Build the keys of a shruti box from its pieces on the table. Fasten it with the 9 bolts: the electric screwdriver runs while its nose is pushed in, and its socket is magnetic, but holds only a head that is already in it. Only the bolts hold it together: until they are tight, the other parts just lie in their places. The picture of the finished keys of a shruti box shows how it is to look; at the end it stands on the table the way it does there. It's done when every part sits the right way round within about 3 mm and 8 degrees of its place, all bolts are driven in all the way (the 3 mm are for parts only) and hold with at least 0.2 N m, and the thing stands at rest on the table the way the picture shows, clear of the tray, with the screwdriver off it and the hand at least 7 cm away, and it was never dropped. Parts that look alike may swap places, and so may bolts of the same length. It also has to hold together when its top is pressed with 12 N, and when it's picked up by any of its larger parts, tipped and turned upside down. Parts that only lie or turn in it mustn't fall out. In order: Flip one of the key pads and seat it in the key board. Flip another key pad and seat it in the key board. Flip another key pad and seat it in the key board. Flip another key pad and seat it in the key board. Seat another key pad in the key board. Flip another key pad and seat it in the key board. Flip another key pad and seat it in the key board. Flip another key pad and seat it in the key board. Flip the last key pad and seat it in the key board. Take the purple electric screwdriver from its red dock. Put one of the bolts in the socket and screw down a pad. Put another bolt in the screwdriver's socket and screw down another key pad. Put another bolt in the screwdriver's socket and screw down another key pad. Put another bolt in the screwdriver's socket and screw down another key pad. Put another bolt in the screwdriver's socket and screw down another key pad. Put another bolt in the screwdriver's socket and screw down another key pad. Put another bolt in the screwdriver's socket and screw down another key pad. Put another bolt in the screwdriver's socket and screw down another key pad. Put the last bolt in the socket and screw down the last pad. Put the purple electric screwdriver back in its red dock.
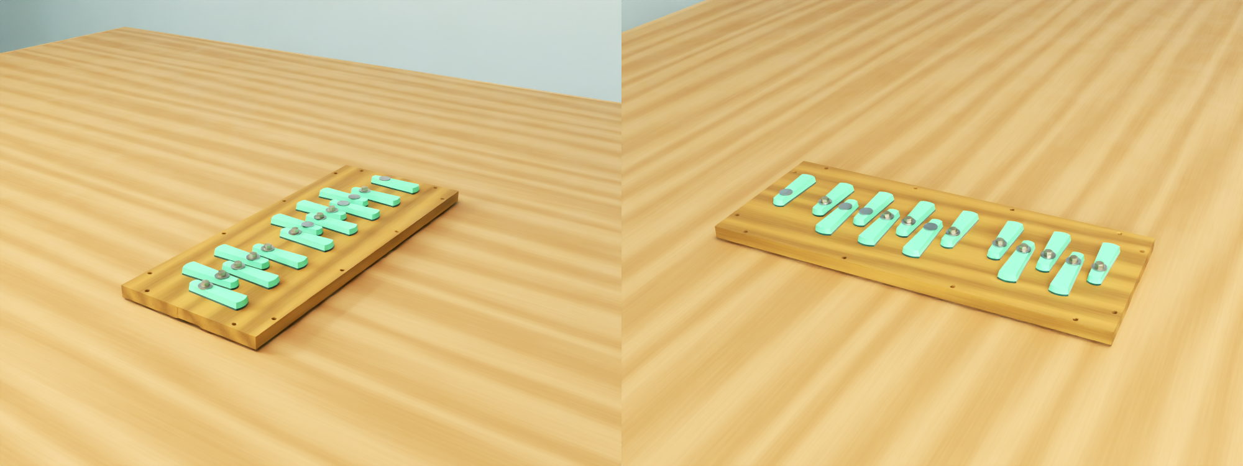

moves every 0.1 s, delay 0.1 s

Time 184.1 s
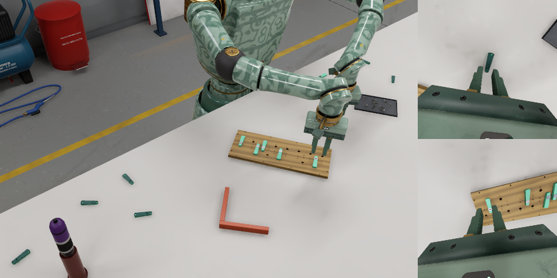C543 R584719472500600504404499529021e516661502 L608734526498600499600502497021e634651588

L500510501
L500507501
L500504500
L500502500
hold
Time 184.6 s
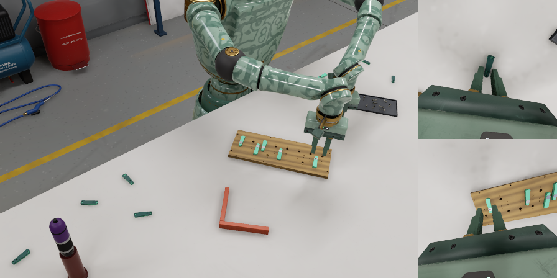C543 R584719472500600504404499529021e516661502 L608737526498600499600502497018e634654587

hold
L500499500500500500497
hold
L499499501500500500497
Le498496499
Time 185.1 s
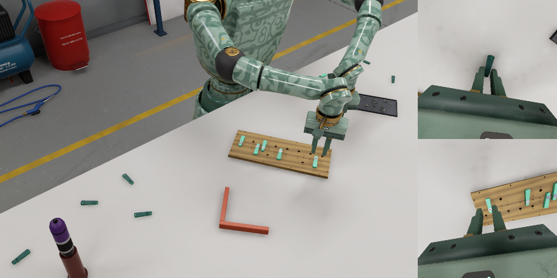C543 R584719472500600504404499529021e516661502 L608737526498600499600502497012e634654587

L500499501500500500497
hold
hold
hold
hold
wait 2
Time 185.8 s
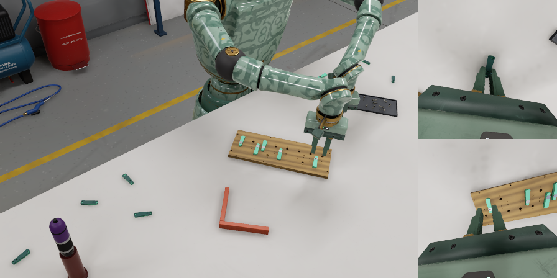C543 R584719472500600504404499529021e517661502 L608737526498600499600502497011e633653587

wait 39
L499500500500500500496
R500498504501501499500 L499498500500500500504
R501497508503502496500 L499495501
R501494517507504492500 L500489501
R501491527511506487509e471501492 L499483500499501500500
R502487535516507482500 L499478501497503503500
R504485542520508479500 L498475504495505507500
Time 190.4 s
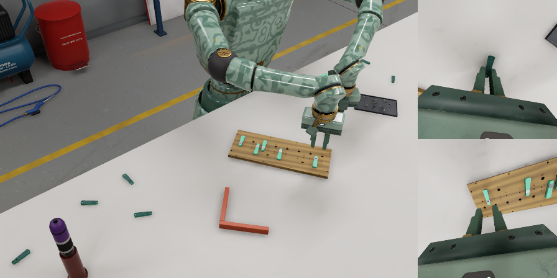C543 R585716481515598516407508536030e505662499 L607732526498600498600502496011e635649589

R504482546522509478500 L497474508490509511500
R503480547523509478500 L494474511485513515500
R502479547524508479500 L493474513481516518500
R502478547525507480500 L493474514479517520500
R502477546526507480500e468520509 L492474515477516519500
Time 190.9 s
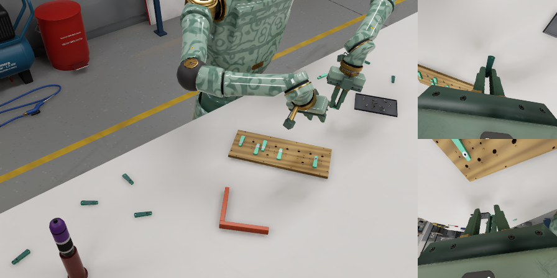C543 R586708502550576542419522555030e488669499 L605720530476595480595519476011e650649603

R502477544526506480500 L492473515475516518500
R502477544526505480500 L491472515473515517500
R502478545527504480500 L493472516472513517500e515534548
R503480542525503482500 L493472516471512516500
R504482537522502485500 L494471515470511515500
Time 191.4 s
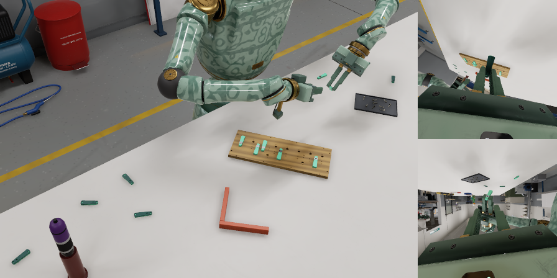C543 R587696525574529561433518572030e474682505 L601705537440565453576526440011e663663629

R507486530516501488500e503534516 L495470515469509514500
R509492522510500492500e508531515 L497470516468507513500
R508496515505500496500 L497472514470505512500
R507498509 L494475510473503511500
R504499504 L491481504480502509500
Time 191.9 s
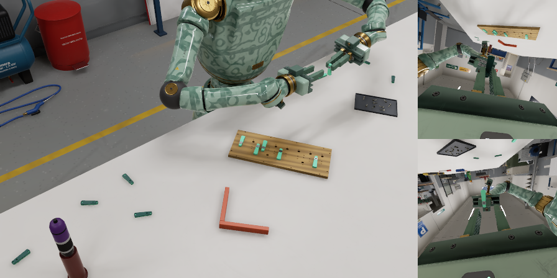C543 R591690540578500563437511577030e475696512 L598688545422515440561499421011e659687649

L489488499487501506500
L489494496493500503500
R500500501 L491498496
L495499497499500501500
hold
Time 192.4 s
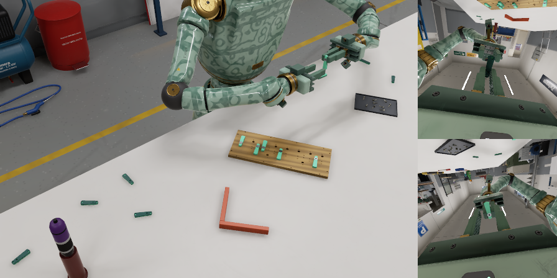C543 R592690540578500563438511577030e476696512 L593684544420499439560490421011e656694648

hold
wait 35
R501500501
R503500503
R507500505500499500500
R509500507500499501500
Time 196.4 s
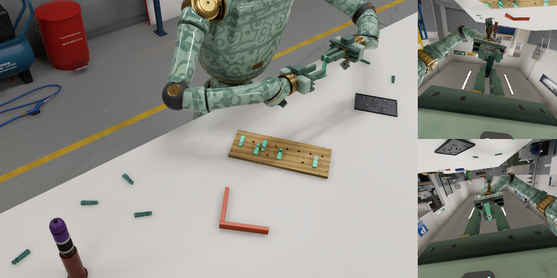C543 R593690541578500563437511577030e477697512 L593684544420499439560490421011e655695647

R508501506
R506500505
R504500504
hold
R501499501
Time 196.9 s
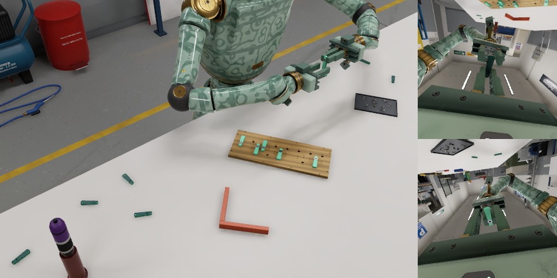C543 R596691544577500564437510577030e480698511 L593684544420499439560490421011e655695647

R500499501500500500480
hold
hold
hold
hold
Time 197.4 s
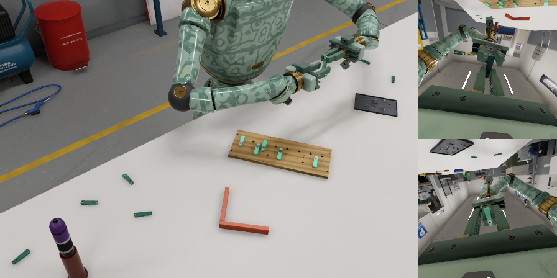C543 R596691544577500564437510577022e481697511 L593684544420499439560490421011e655695647

R500500500500500500496
hold
R500499500500500500496
R500499500500500500504 L499499501
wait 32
L499500501500500500514
L499500501500500500513
hold
hold
hold
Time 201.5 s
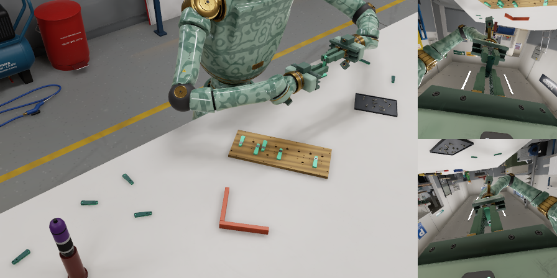C543 R597691544577500564436510576013e481698511 L593684544421499439561490421011e655695648

hold
hold
hold
R498500500499500500500 L501499501
R497500497 L503499502
R495502492497500502500 L507500506501500499500
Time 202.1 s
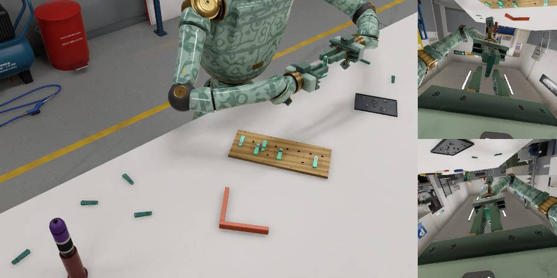C543 R596691543577501564437510577013e481697511 L594684544421499439561490421024e655695648

R492507484492500506500 L512501510502500499500
R490511474486499509500 L519504513505500497500
R488516465481498513500 L526510516510500494500
R488519460477497516500 L533515519516499491506
R488521457474496518500 L540519521520498489500
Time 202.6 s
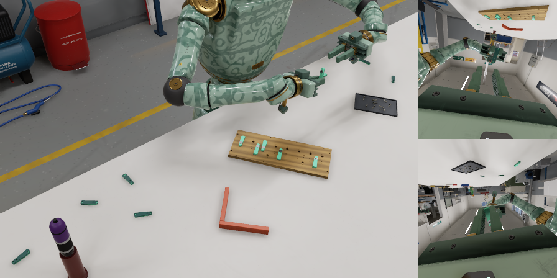C543 R592697530574526562433518572013e478689507 L603687551421510439560495420024e658689655

R487521456474496519500 L544521521523497487500
R487522454474495520500 L545522521524497485500
R487522453475494520500 L545522521524496485500
R486522454475493521500 L546523522524494485500
R485521455476492521500 L546523523524493485500
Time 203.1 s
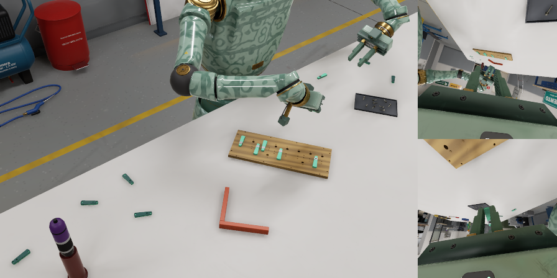C543 R585708506551573545420522555013e484674501 L627698562432552448567513426030e663673663

R484520454476491521500 L547521525523493484500
R484520454478491522500e529482497 L547521525523492483500
R485519457479491522500 L548521525522491482500
R487518462482491519500 L547520524521491482500
R490520471486493515500 L547519524521490482500
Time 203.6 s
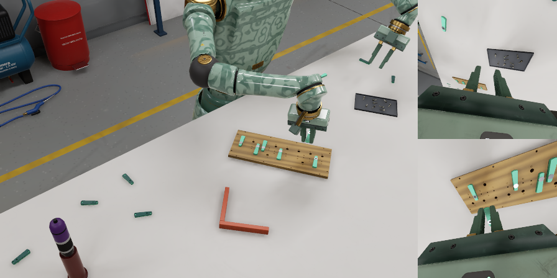C543 R576720480509599513406505533013e501665499 L654711577462588471583518447030e664664664

R493521481491496510500 L546518523520490481500
R497521492495498505500 L546518523518490481500
R499517498 L541518522515491483500
R500511501499499500500 L532519517512493486500
R501505501 L521519511508495490500
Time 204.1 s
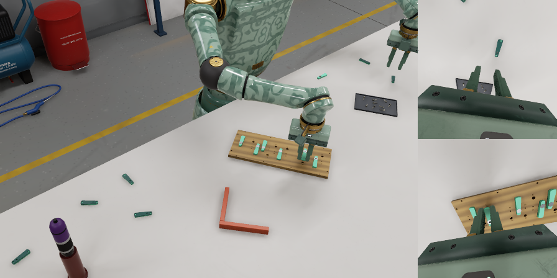C543 R574729475499600504404498529013e505668500 L675720588491599493593506464030e665663662

R501502501 L510519506504498495500
L503517504502500498500
L500512502
L499506500500500499500
hold
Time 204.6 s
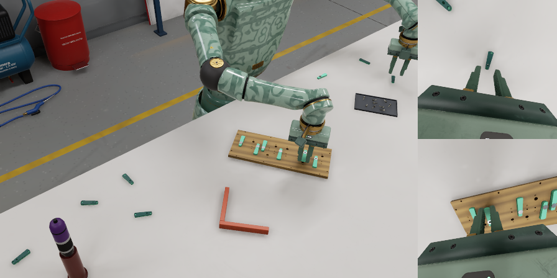C543 R575730475500600504404499529013e506669500 L679728591498600499595502467030e665666661

L500500500
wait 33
R499500501500500500507 L499501501500500500497
R499501500 L499503501
R499504500 L499507501500500500497
R500506500501499500500 L499511500
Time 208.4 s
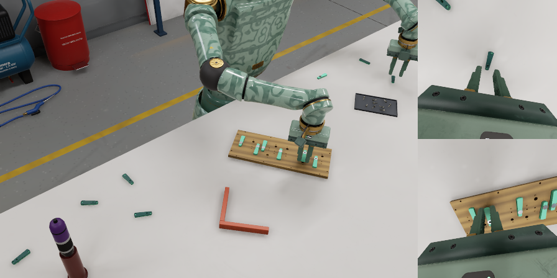C543 R575731475500600504404499529013e506669500 L679729591498600499595502467024e665666661

R500506500 L499513501500500500497
R500505500500499500500 L501512501
R500503500 L500510501500500500497
R500502500 L500507500
R500502500 L500505500
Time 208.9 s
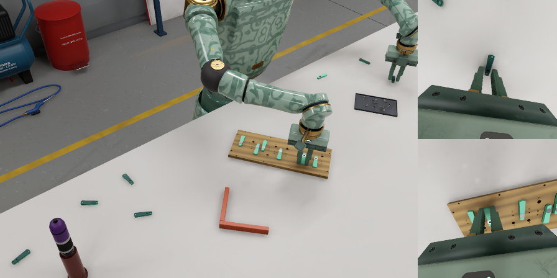C543 R575734475499600504404498528013e506671501 L679736591498600500595502467018e664669660

L500504500
hold
hold
R500501500500500500514 L500499500500500500497
R500501500500500500508
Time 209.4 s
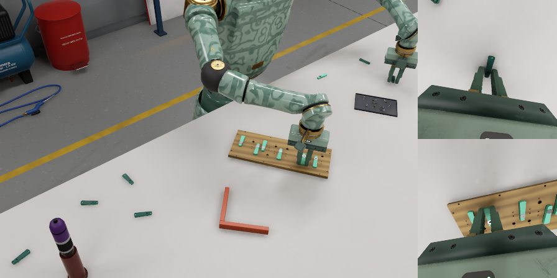C543 R575734475499600504404498528015e506671501 L679737591498600500595502467018e664669660

R500501501500500500497
R499501501500500500497 L499500500500500500497
hold
L500500501500500500497
L500499501
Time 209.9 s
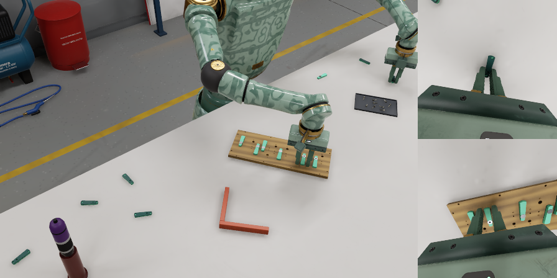C543 R575734475499600504404498528020e506671501 L679737591498600500594502467011e664669660

hold
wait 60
R500500500 L500499500500500500497
R500498501 L500497500500500500497
R500495501 L499493500500500500497
R500489501500500499500 L499487499499500500497
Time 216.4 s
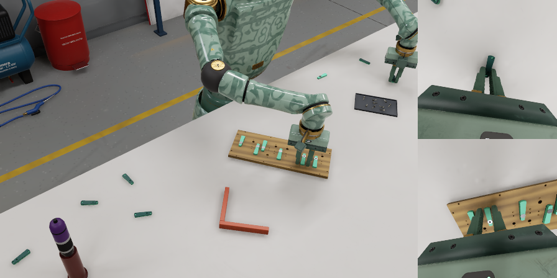C543 R575733475499600504404498528021e506670500 L680736591498600500595502467011e664669660

R500482502501500498500 L497482498499501501497e502490501
R502478508504500495500 L491478495497503503497
R504476515507501491509 L483476491494506507497
R507475526512502485500 L472475486490510511497
R509474536516502480500 L462477482486514514500
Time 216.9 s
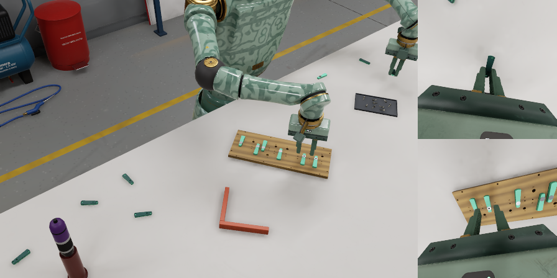C543 R576724480510599511404506529030e502668499 L674726588491599493592506461011e665665661

R511475543519502476500 L455477477482516516497
R513475546521502474500e465512504 L452477475480517517497
R513474547522502473500 L452476475478517517497
R512473548523502473500 L453476475477516516497
R511473547523501474500 L452476476476514515497
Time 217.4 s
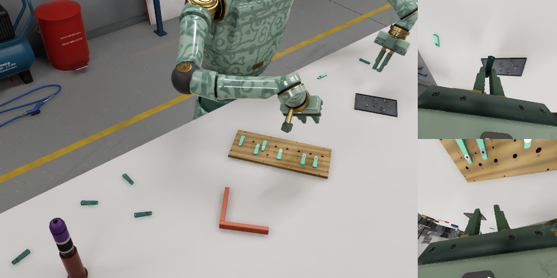C543 R582710503550576542415534540030e485672500 L651714575459585468573510433011e664666664

R510471546523501474500 L452475476475513514500
R510470545523501473500 L453475476473513513500
R509471544523501473500 L454476476472512513500
R510474540520501476500 L454476477472510512500
R511477536517501480500e500530515 L454474478471508511500e495524492
